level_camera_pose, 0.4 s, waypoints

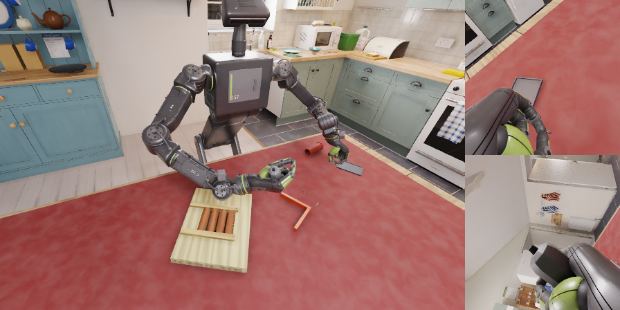R 179 386 515, 67 -55 50, 65 10 -75, 0, tips 16 49 120, 17 60 122, 6 43 78, -10 38 74, -22 35 71. L 506 625 809, -12 97 -23, -98 -14 -11, 0, tips 18 -41 106, 19 -53 108, 7 -44 63, -10 -43 56, -22 -41 51. Base. Camera 681, 2 58 81, 100 -3 0
R545597379567445550565510425000t500500500i500500500m500500500r500500500l500500500 L626656452488597477402486489000t500500500i500500500m500500500r500500500l500500500 B500500500

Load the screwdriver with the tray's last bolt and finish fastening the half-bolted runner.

R545596379567446551565510425000t501507497i500497499m500499495r500503492l501504489 L609655439475589461403477510000t501493497i501508495l501500501
